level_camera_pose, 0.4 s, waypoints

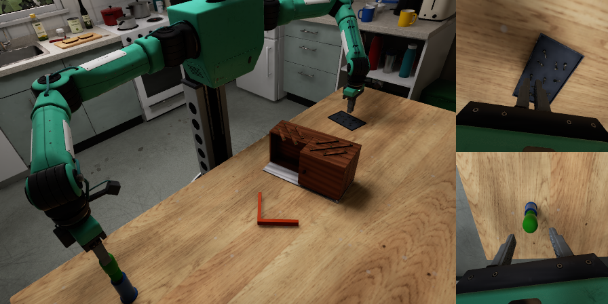R -356 555 380, 0 100 0, 76 0 -65, 61. L 511 735 1195, 0 100 0, -70 0 -71, 9. Base. Camera 1544, -6 61 79, 100 10 0
R411639345500600500576500435061 L628684549500600500430500429009 B500500500

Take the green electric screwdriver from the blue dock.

L628685549500600500429500429009
